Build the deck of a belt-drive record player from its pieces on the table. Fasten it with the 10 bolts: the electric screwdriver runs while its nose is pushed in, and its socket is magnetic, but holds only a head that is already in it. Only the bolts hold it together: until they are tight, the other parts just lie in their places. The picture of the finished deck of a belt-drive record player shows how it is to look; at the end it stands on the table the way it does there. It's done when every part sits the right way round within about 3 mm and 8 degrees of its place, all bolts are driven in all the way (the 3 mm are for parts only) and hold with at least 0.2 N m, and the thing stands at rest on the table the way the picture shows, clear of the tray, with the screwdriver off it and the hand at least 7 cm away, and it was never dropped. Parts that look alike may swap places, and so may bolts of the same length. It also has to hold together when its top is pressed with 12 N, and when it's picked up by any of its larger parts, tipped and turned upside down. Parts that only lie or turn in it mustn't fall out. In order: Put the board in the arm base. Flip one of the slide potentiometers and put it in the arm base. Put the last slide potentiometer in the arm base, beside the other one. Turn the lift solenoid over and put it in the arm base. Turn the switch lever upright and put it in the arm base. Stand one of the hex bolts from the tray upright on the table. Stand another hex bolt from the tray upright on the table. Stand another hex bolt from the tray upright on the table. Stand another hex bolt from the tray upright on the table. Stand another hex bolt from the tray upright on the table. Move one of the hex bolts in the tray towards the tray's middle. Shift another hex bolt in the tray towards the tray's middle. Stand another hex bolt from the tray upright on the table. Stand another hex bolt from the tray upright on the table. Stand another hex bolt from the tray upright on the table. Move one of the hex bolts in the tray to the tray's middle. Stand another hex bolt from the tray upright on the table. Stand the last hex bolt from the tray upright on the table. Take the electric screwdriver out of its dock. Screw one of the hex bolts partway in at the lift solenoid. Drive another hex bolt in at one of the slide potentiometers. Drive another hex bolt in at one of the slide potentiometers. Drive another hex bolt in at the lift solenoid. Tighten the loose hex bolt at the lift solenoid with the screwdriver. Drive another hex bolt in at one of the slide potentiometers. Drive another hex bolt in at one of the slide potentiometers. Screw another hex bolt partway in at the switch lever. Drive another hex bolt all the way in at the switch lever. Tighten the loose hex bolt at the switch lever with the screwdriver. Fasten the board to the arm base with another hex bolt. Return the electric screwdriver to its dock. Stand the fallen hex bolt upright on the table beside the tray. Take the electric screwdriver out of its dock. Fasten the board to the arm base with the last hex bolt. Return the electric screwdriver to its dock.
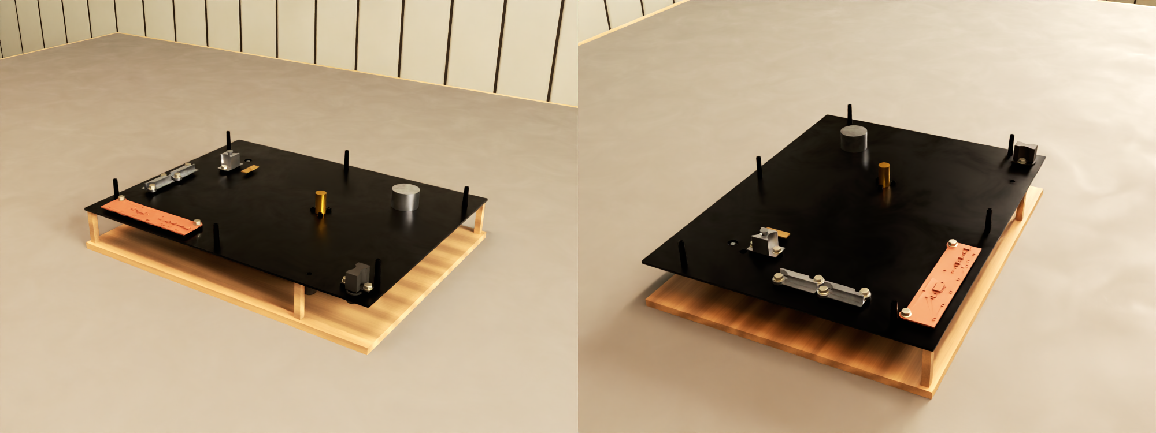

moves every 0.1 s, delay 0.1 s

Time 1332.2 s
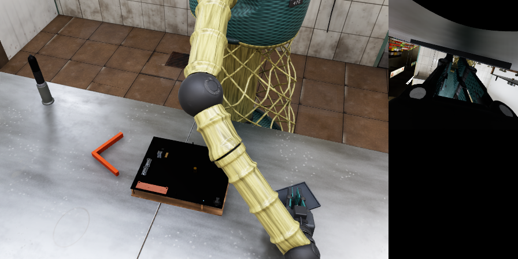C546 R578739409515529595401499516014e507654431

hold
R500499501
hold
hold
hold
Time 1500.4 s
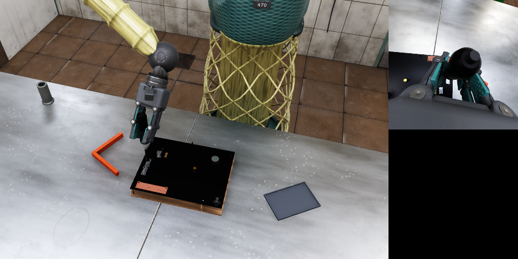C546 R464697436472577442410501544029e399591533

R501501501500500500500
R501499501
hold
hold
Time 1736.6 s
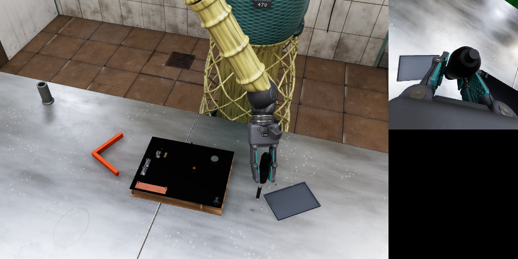C546 R552712411501576435400501499029e488569474

R500499500500510500500
R500498501500510500500
R500499500500509500500
R500499500500509500500
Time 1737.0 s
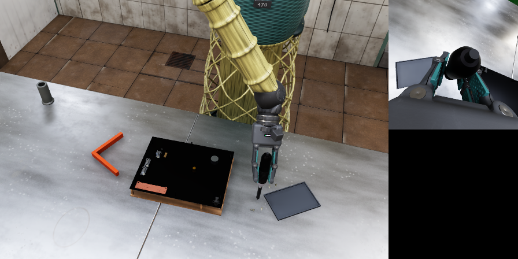C546 R552712411492576436401502513029e493569473

R500499500500508500500
R500499501500507500500e505503498
R500499501500506500500
R500500501500505500500
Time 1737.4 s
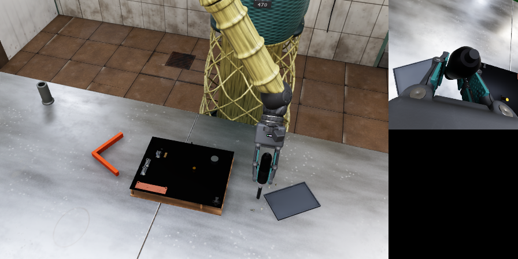C546 R552712411485576437403501525029e496569472

hold
hold
hold
R500499500
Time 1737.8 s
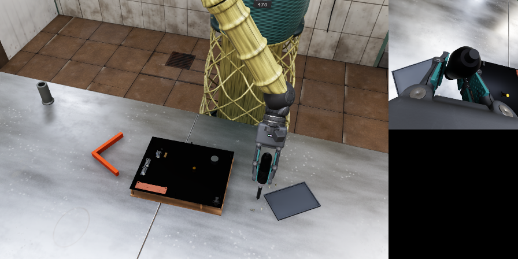C546 R552712411482576438404501529029e497570472

hold
hold
hold
hold
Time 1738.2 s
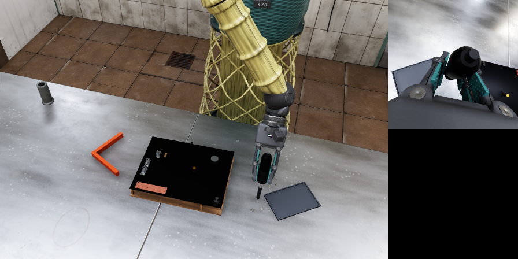C546 R552712411482577438404501529029e497570472

hold
hold
hold
hold
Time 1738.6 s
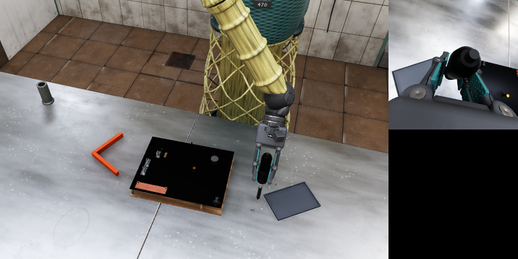C546 R552712411482576438404502529029e497570472

hold
hold
hold
hold
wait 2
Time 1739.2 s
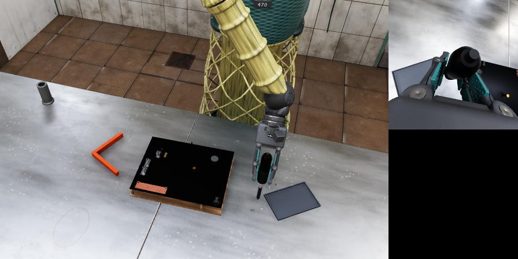C546 R552712411482576438404502529029e497570472

hold
R500500500
hold
hold
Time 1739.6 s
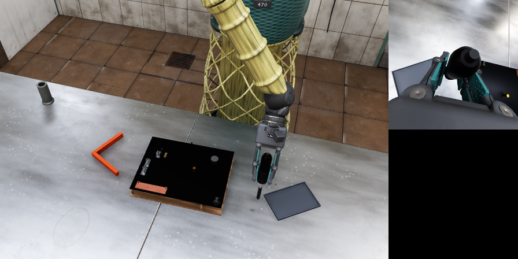C546 R552712411482577438404502529029e497570472

hold
hold
hold
hold
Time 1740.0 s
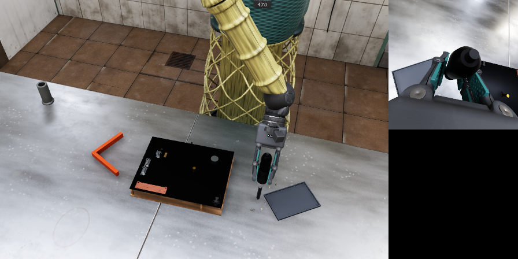C546 R552712411482577438404502529029e497570472

hold
hold
hold
hold
